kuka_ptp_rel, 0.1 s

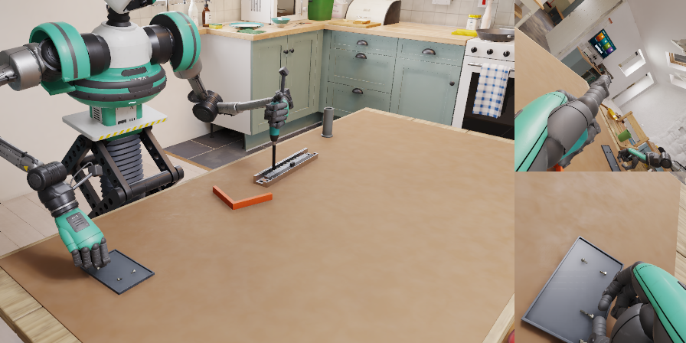R joints 38 84 -55 103 72 -38 26, 462 -396 23, -13 11 -99, 99 2 -13, 1, tips 17 35 106, 18 59 108, 6 43 74, -10 40 66, -21 39 60. L joints -3 27 21 110 117 -72 18, 413 218 235, -18 -98 4, -98 17 -2, 0, tips 65 -96 79, 21 -46 81, 5 -44 81, -11 -37 78, -29 -51 77. Torso joints 238. Base. Camera 1334 -843 658, -60 69 -41, 75 66 1

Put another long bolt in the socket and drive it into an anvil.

; hold
